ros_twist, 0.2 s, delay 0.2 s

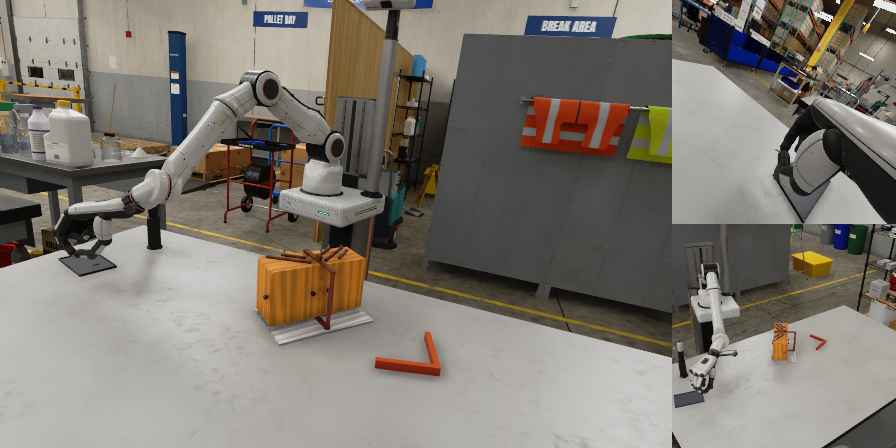R 844 -215 65, 32 -18 -93, 54 -77 33, 0, tips 24 56 155, 26 75 157, 9 62 101, -14 58 90, -30 57 81. Base. Camera 1247 837 503, -81 -51 -30, -56 82 10

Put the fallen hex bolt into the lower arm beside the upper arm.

twist: {linear: {x: -0.060, y: -0.111, z: -0.049}, angular: {x: 0.36, y: 0.03, z: -0.64}}
gripper: {position: 0.000}
thumb: {thumb_x: 0.000, thumb_y: 0.000, thumb_z: 0.000}
index: {index_x: 0.000, index_y: 0.000, index_z: 0.000}
middle: {middle_x: 0.000, middle_y: 0.000, middle_z: 0.000}
ring: {ring_x: 0.000, ring_y: 0.000, ring_z: 0.000}
little: {little_x: 0.000, little_y: 0.000, little_z: 0.000}
cmd_vel: {linear: {x: 0.000, y: 0.000}, angular: {z: 0.00}}
